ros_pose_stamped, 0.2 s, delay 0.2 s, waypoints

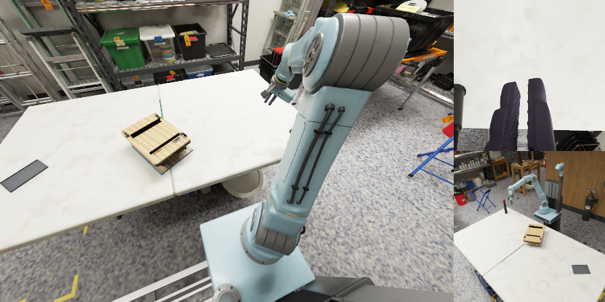R 504 -210 241, 27 15 -95, 72 62 30, 9. Base. Camera 11 159 625, 59 -21 -78, -34 -94 0
pose: {position: {x: 0.5035, y: -0.2103, z: 0.2409}, orientation: {x: 0.416, y: 0.896, z: 0.125, w: 0.090}}
gripper: {position: 0.0089}
base: {forward: 0.0000, left: 0.0000, turn_left: 0.000}

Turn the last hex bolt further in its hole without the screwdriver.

pose: {position: {x: 0.5084, y: -0.1377, z: 0.2209}, orientation: {x: 0.164, y: 0.978, z: 0.082, w: 0.102}}
gripper: {position: 0.0094}
base: {forward: 0.0000, left: -0.0003, turn_left: 0.000}
